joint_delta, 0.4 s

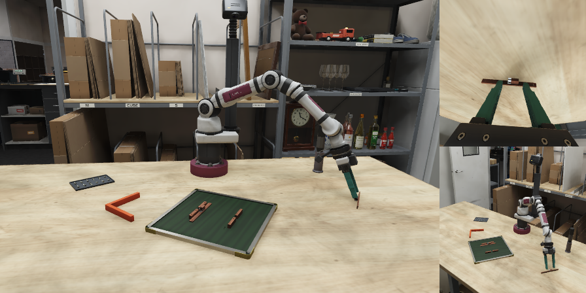R joints -55 60 72 -6 28 -8, 349 493 791, 23 34 -91, -82 57 0, 45. Camera 1264 -126 1212, -96 13 -25, 13 99 2

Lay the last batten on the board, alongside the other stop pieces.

R499502540518421523500
